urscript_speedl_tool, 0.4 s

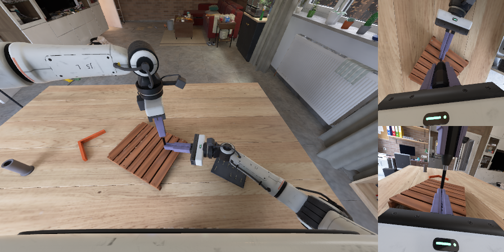R -97 497 297, -98 12 18, 18 0 98, 1. L -105 380 300, 0 100 0, 27 0 -96, 29. Base. Head 0 50. Camera 578, 0 77 64, 100 0 0

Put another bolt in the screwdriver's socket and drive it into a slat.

speedl(in_tool([0.000, 0.000, 0.000, 0.00, 0.00, 0.00]), a=5) # right
rq_move(255) # right
speedl(in_tool([0.001, 0.001, 0.000, 0.00, 0.01, -0.10]), a=5) # left
rq_move(255) # left
set_base([0.000, 0.000, 0.000])
set_head([0.00, 0.00])
